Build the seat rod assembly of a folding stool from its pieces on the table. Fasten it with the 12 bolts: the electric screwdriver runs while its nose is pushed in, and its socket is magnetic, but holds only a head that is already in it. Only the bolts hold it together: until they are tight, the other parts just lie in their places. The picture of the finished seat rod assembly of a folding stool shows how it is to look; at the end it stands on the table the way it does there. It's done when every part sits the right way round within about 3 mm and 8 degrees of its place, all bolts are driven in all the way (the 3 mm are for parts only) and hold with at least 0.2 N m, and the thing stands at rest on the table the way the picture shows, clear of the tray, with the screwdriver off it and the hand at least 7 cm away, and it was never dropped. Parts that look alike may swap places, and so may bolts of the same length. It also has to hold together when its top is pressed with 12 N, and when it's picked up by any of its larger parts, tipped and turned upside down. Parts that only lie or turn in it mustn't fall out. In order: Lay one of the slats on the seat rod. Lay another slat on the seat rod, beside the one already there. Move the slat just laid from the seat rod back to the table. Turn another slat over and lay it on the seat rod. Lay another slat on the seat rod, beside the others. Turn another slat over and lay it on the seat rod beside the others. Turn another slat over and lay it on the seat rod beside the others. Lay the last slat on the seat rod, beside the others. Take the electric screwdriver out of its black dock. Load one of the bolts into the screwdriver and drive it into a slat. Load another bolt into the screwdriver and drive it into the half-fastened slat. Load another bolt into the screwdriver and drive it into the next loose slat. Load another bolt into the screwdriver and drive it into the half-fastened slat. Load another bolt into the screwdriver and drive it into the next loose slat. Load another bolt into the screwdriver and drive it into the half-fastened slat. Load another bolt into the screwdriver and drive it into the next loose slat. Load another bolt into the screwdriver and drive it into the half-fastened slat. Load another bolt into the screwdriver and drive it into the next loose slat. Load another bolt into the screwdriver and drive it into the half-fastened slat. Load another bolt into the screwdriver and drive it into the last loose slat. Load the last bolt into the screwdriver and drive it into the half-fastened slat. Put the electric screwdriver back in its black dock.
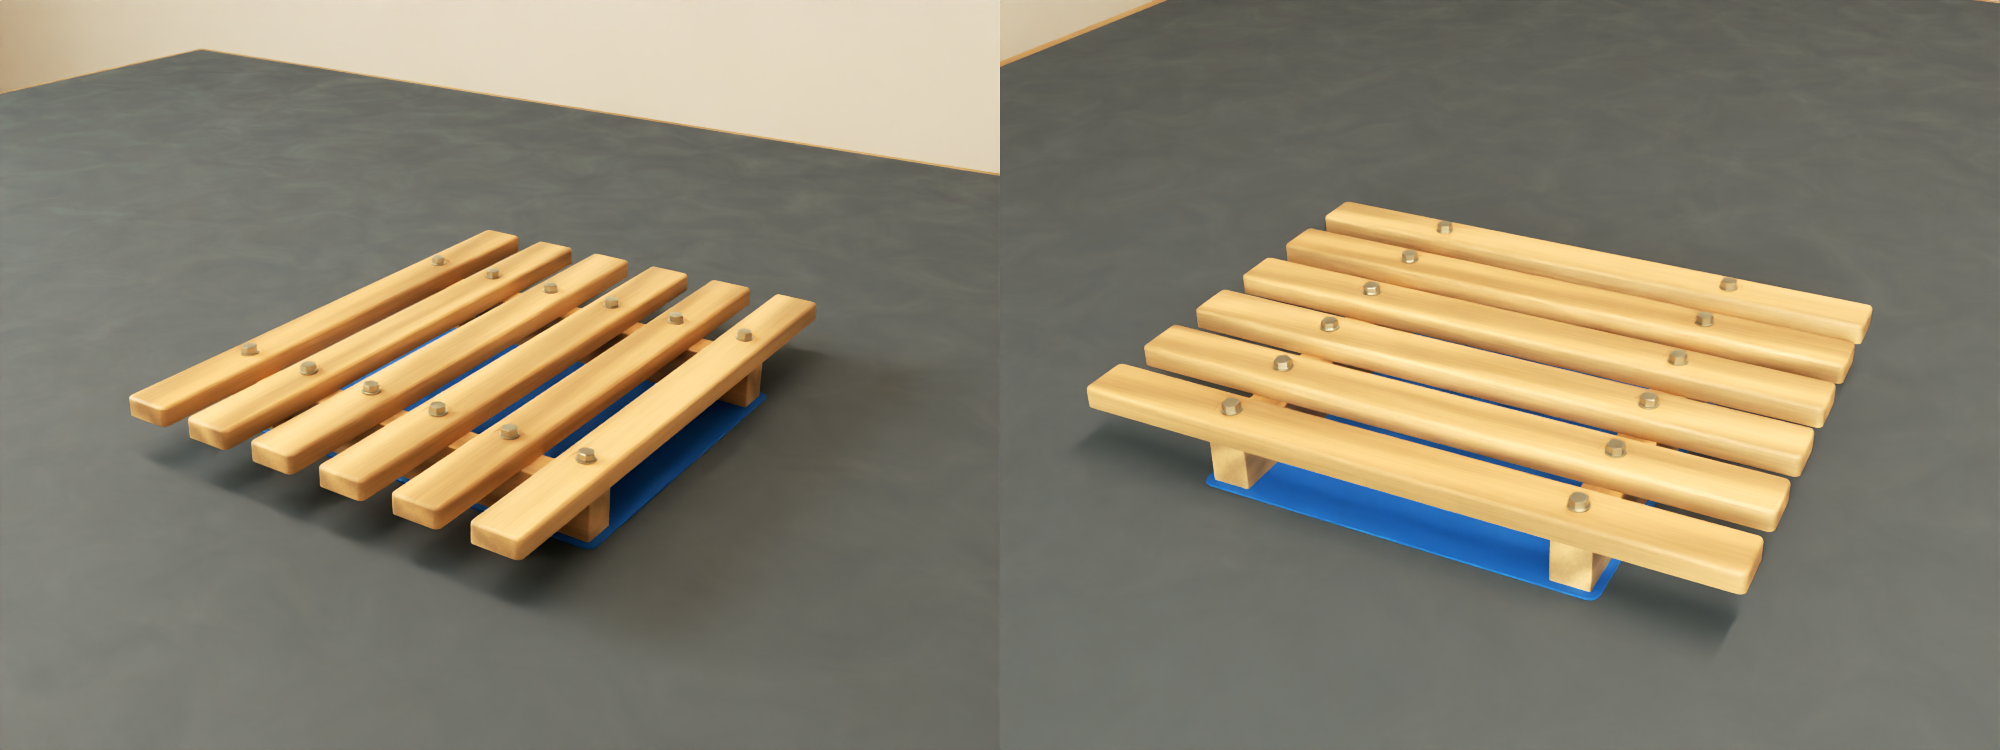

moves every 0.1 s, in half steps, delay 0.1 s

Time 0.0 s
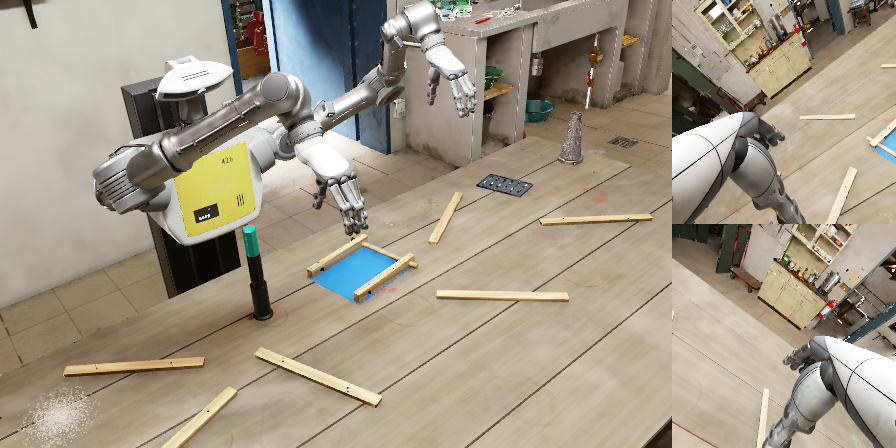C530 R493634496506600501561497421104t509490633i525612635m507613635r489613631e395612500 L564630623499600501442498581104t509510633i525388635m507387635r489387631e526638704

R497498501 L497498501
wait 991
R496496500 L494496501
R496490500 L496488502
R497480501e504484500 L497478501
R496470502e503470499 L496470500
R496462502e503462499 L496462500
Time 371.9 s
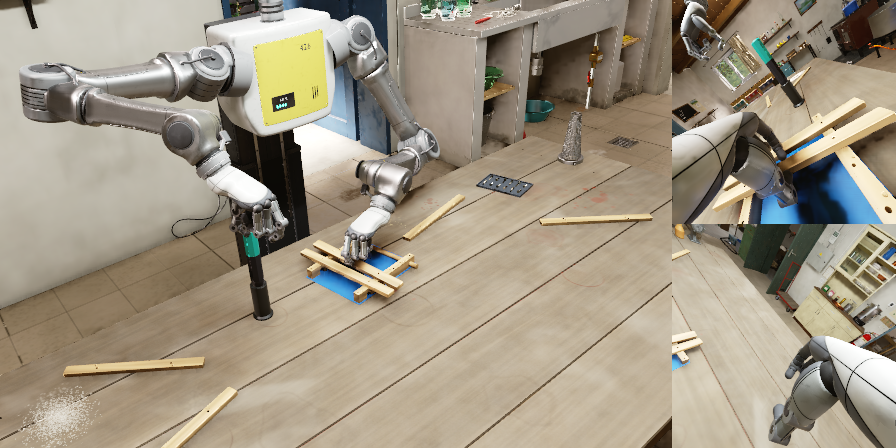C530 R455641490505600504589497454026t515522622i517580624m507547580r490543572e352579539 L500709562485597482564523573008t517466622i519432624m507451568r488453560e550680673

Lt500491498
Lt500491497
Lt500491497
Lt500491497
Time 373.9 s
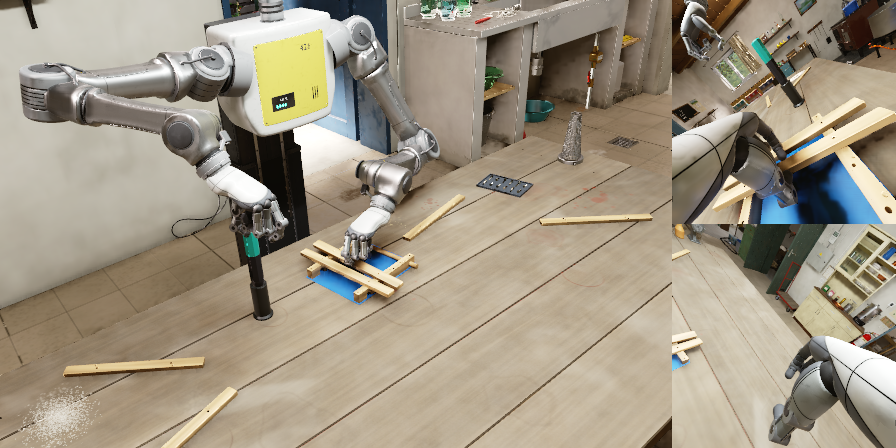C530 R455641490505600504589497454026t515522622i517580624m507547580r490543572e352579539 L500709562485597482564523573008t517466621i519433624m507451568r488453560e550680673

Lt501491498
Lt501491498
Lt501491498
Lt501491498
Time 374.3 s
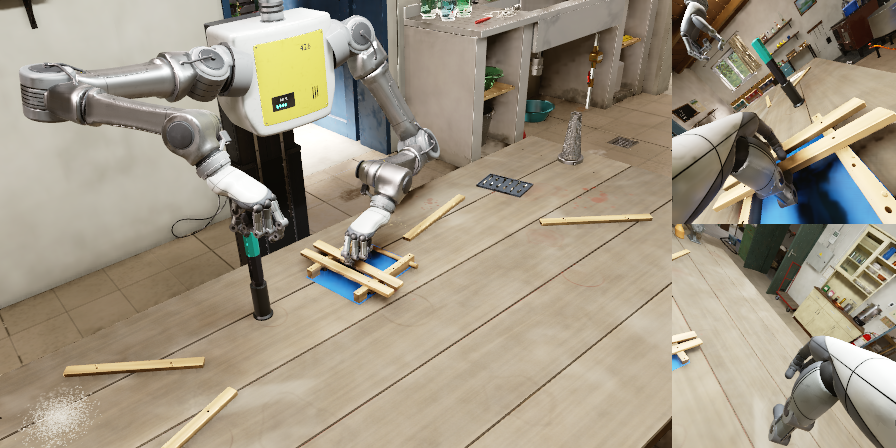C530 R455641490505600504589497454026t515522622i517580624m507547580r490543572e352579539 L500709562485597482564523573008t517466622i519433624m507451568r488453560e550680673

Lt501491497
Lt501491497
Lt501491497
Lt501491498
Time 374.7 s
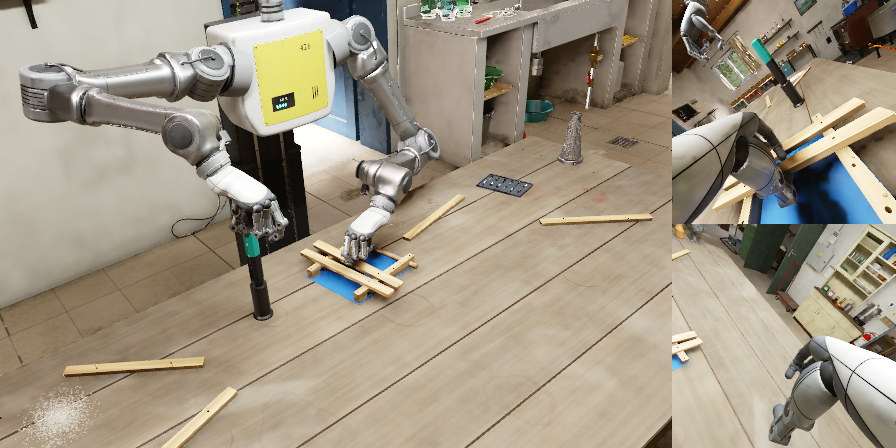C530 R455641490505600504589497454026t515522622i517580624m507547580r490543572e352579539 L500709562485597482564523573008t517466622i519433624m507451568r488453560e550680673

Lt501491498
Lt501491498
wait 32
Lt502491498
hold
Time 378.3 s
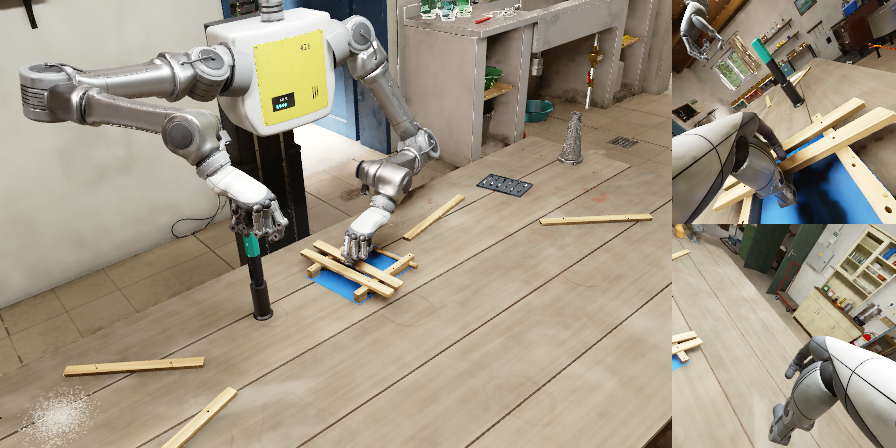C530 R455641490505600504589497454026t515522622i517580624m507547580r490543572e352579539 L500709562485597482564523573008t517466622i519433624m507451568r488453560e550680673

hold
hold
Lt503491497
Lt503491497i501510495
Lt503491497
